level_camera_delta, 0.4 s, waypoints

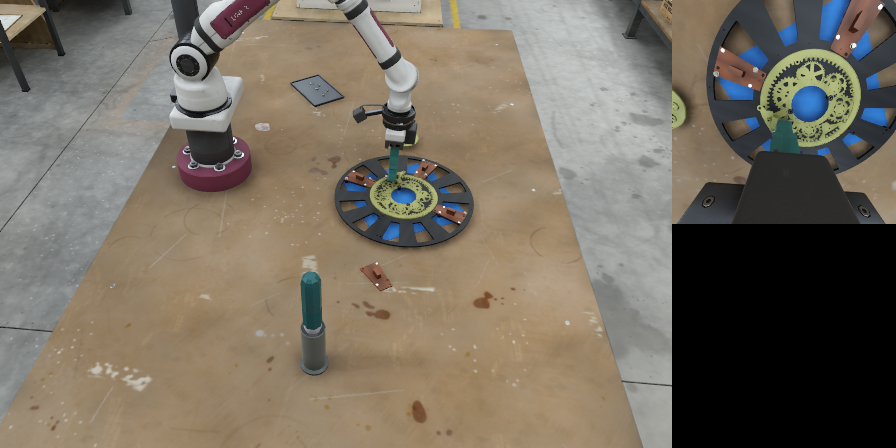R 130 767 965, 0 100 -1, -20 -1 -98, 0. Camera 1563, 0 69 72, 100 0 0

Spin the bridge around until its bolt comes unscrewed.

R507500508500500500501
